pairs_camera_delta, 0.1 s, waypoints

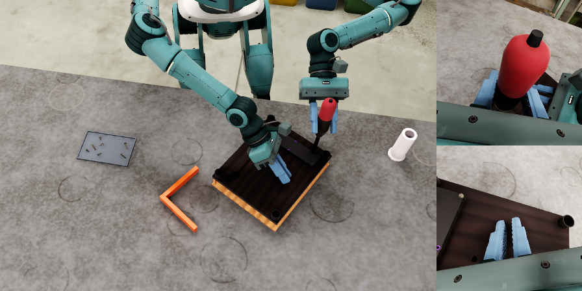R 172 79 1139, 56 77 33, -29 54 -79, 11. L 255 -41 1069, 0 100 -6, -100 0 -1, 34. Base. Camera 1830, 0 -54 -84

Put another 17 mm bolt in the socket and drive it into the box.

R: position x=+0 y=+5 z=+7 rotation rx=+0.4 ry=-0.5 rz=+0.3 grip=+1 | L: position x=+1 y=+5 z=+5 rotation rx=+0.6 ry=+0.1 rz=+0.0 grip=-24 | base forward=+0 left=+0 turn_left=+0.0
